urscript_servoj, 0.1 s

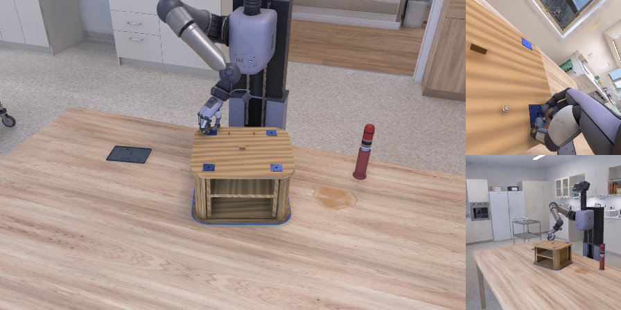R joints 121 14 51 110 76 71 -56, 486 -8 185, 0 0 -100, 88 -48 0, 5, tips 15 27 91, 15 52 91, 6 37 62, -8 34 55. Torso joints 780. Base. Camera 1616 436 912, -79 -25 -56, -31 95 1
servoj([2.1204, 0.2429, 0.8972, 1.9170, 1.3259, 1.2404, -0.9718])
rq_move(239)
set_thumb([0.015, 0.027, 0.091])
set_index([0.015, 0.052, 0.091])
set_middle([0.006, 0.037, 0.062])
set_ring([-0.008, 0.034, 0.055])
set_torso([0.780])
set_base([0.000, 0.000, 0.0000])

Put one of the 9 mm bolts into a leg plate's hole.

servoj([2.1230, 0.2432, 0.8991, 1.9164, 1.3296, 1.2420, -0.9750])
rq_move(235)
set_thumb([0.015, 0.026, 0.091])
set_index([0.015, 0.052, 0.092])
set_ring([-0.008, 0.033, 0.055])
set_base([0.000, 0.000, -0.0001])
